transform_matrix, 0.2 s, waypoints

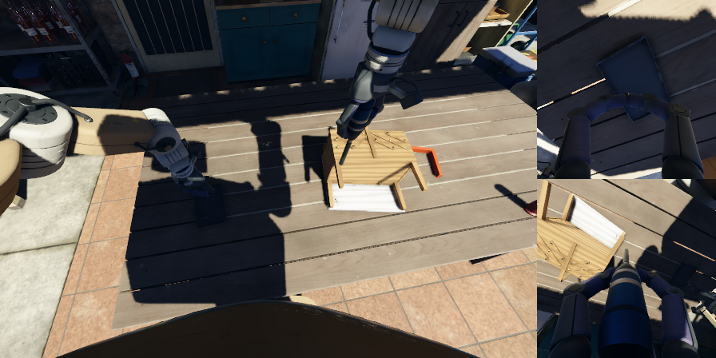R 461 -187 345, 1 0 -100, -50 87 0, 23, tips 0 -21 145, 0 19 146. L 468 225 56, 6 -5 -100, -19 -98 4, 0, tips 0 8 130, 0 -6 130. Base. Head 0 55. Camera 91 0 689, 57 0 -82, 0 -100 0
right matrix: -0.865 -0.502 0.011 0.461 -0.501 0.865 0.005 -0.187 -0.012 -0.001 -1.000 0.345; gripper: 0.023; thumb: 0.000 -0.021 0.145; index: 0.000 0.019 0.146
left matrix: 0.980 -0.189 0.060 0.468 -0.186 -0.981 -0.048 0.225 0.068 0.036 -0.997 0.056; gripper: 0.000; thumb: 0.000 0.008 0.130; index: 0.000 -0.006 0.130
base: 0.000 0.000 0.000
head: 0.000 0.959

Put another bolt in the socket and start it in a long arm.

right matrix: -0.865 -0.501 0.010 0.454 -0.501 0.865 0.008 -0.163 -0.012 0.002 -1.000 0.347; gripper: 0.008; thumb: 0.000 0.000 0.137; index: 0.000 -0.013 0.130
left matrix: 0.969 0.246 0.040 0.465 0.248 -0.966 -0.069 0.211 0.022 0.077 -0.997 0.078; thumb: 0.000 0.005 0.128; index: 0.000 -0.002 0.128
base: 0.000 0.001 -0.001
head: -0.006 0.949
